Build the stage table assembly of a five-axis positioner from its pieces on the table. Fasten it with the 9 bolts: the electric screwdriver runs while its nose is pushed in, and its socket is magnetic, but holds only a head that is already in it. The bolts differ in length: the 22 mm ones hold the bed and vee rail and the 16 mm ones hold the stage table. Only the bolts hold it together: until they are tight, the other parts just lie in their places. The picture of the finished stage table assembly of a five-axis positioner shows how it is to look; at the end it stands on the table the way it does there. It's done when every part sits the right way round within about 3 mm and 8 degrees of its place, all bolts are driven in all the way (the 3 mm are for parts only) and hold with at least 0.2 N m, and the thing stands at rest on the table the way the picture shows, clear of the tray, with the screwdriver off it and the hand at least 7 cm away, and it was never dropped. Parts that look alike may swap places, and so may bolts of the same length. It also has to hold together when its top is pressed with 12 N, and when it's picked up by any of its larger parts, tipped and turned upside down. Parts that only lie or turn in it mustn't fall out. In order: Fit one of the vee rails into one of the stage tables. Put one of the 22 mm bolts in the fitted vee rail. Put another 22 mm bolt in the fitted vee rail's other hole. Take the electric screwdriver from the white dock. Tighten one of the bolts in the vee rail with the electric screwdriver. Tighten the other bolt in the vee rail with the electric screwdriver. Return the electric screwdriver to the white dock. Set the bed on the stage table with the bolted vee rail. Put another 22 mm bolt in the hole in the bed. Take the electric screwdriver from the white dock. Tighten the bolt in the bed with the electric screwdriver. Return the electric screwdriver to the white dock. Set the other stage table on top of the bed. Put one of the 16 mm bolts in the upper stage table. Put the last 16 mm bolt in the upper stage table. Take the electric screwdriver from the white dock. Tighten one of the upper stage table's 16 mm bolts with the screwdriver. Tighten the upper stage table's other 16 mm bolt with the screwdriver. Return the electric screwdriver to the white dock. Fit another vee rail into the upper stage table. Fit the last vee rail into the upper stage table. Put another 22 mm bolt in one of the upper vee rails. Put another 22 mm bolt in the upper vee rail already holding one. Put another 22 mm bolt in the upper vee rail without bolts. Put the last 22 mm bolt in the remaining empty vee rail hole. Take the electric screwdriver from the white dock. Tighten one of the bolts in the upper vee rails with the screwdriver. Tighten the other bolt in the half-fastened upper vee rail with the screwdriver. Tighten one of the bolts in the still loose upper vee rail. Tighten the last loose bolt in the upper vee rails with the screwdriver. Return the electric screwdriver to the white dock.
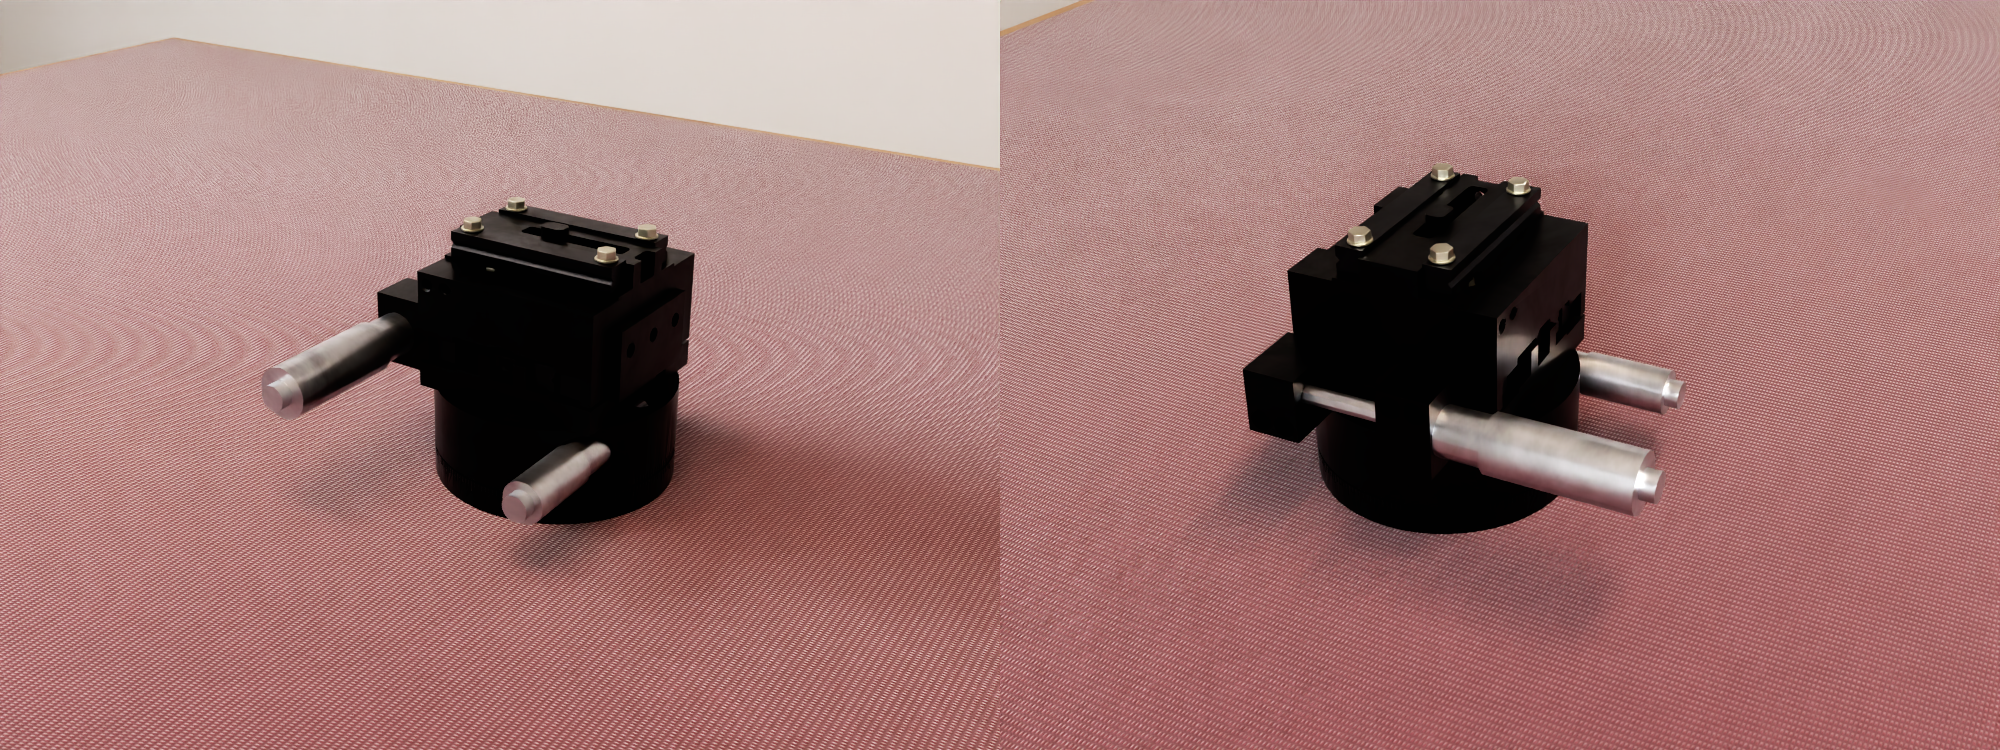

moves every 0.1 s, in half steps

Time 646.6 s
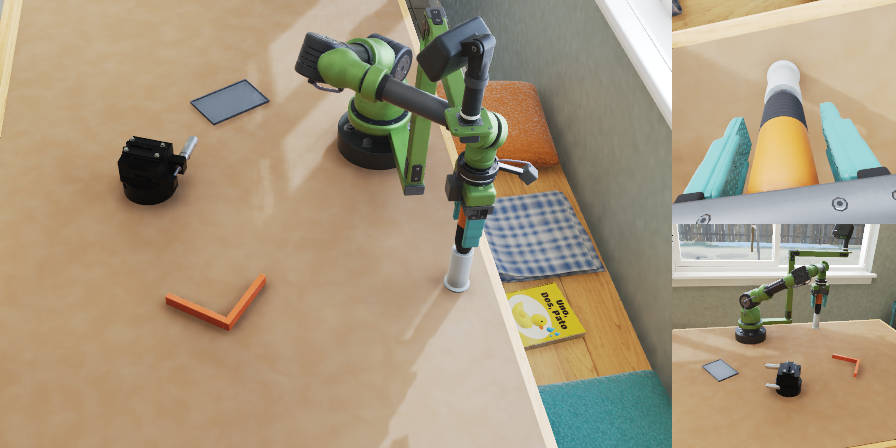C545 R571809556500600500513500401060e505749598

R482486498
R469488497
R453490495e470498520
R442492493
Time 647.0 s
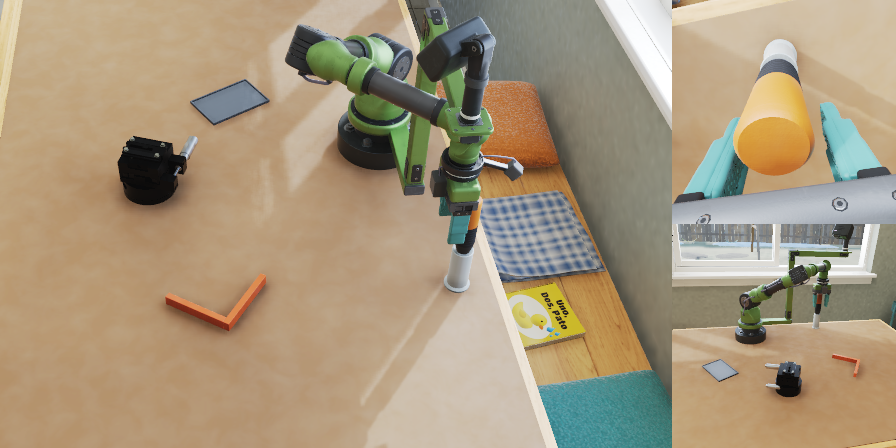C545 R563807555500600500513500401060e501748601

R435494488
R432494488e467498529
R430494489
R434494491
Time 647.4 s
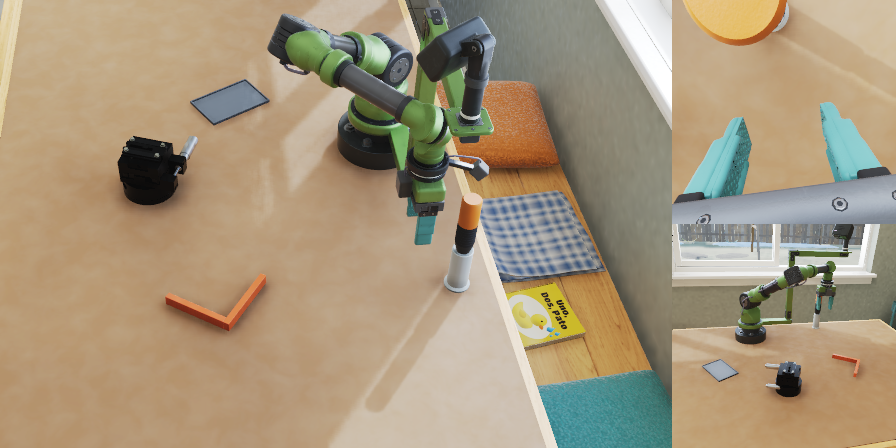C545 R548805553501600500513500401060e493747608

R438496491e475500524
R447498492
R461500495
R478500496
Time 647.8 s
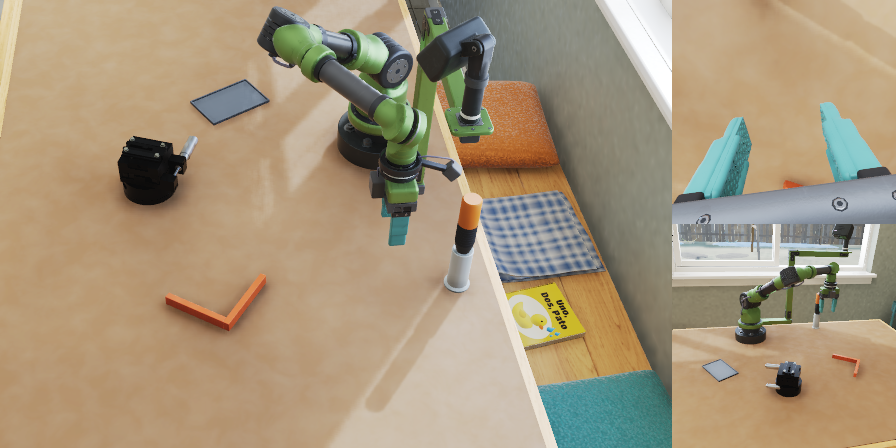C545 R538805552501600500513500401060e489747612

R492500498
hold
hold
hold
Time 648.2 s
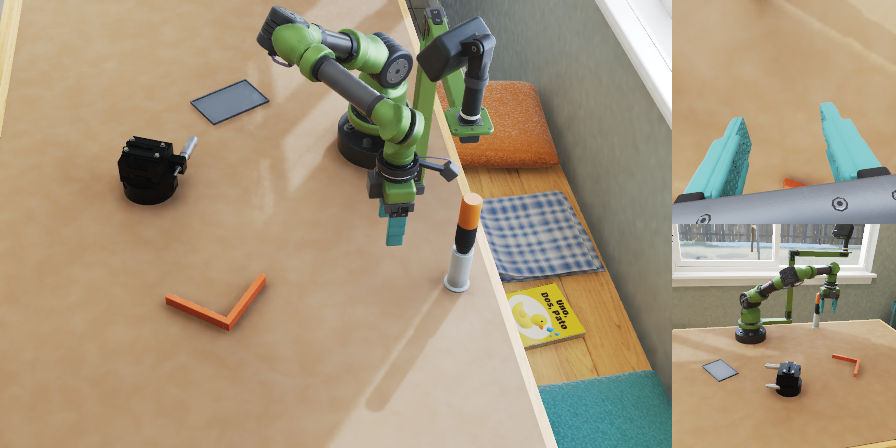C545 R537805552500600500513500401060e489747613

hold
hold
hold
hold
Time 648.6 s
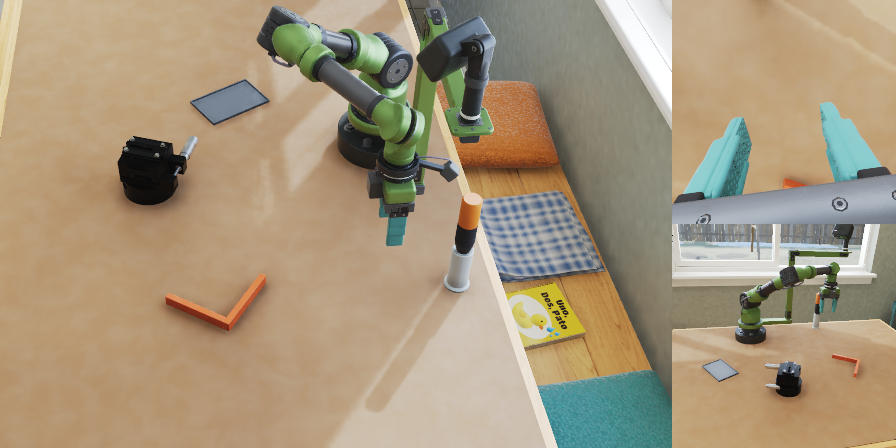C545 R537805552500600500513500401060e489747613

done
